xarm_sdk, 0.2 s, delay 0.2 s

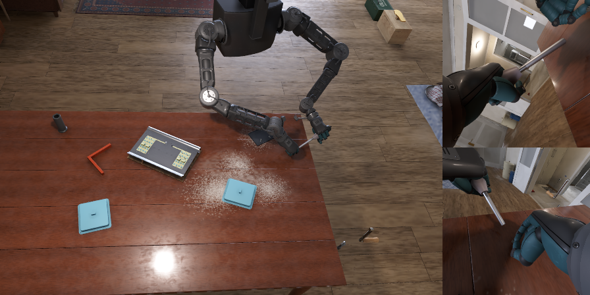R 593 44 15, -13 24 -96, 88 47 0, 0, tips 18 38 106, 20 51 108, 7 44 67, -10 42 59. L 619 238 48, 57 38 -73, -82 29 -50, 0, tips 36 -63 103, 19 -35 71, 5 -33 70, -9 -30 65. Base. Camera 1368 -804 1419, -52 29 -80, 38 92 8
right.set_servo_cartesian([593.0, 44.1, 14.5, -180.0, -16.1, 118.1])
right.set_gripper_position(0)
right.move_thumb(17.6, 38.3, 105.9)
right.move_index(19.8, 51.2, 107.8)
right.move_middle(6.7, 44.0, 66.7)
right.move_ring(-10.0, 41.7, 59.3)
left.set_servo_cartesian([618.8, 238.4, 47.9, -145.8, 28.3, -91.6])
left.set_gripper_position(0)
left.move_thumb(35.8, -62.9, 103.0)
left.move_index(19.5, -35.1, 70.7)
left.move_middle(5.4, -33.4, 70.5)
left.move_ring(-9.4, -30.5, 64.9)
base.move(0.0, 0.0, 0.0)

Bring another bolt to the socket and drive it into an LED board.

right.set_servo_cartesian([593.7, 44.6, 23.3, -179.0, -15.8, 110.2])
right.move_thumb(17.6, 40.1, 105.1)
right.move_index(19.5, 48.7, 106.3)
right.move_middle(6.6, 44.0, 66.6)
right.move_ring(-10.0, 40.9, 60.0)
left.set_servo_cartesian([618.9, 238.4, 48.7, -145.9, 28.2, -91.6])
left.move_thumb(34.8, -64.3, 101.9)
left.move_index(21.5, -44.1, 56.7)
left.move_middle(5.5, -46.5, 59.6)
left.move_ring(-10.5, -43.5, 51.9)
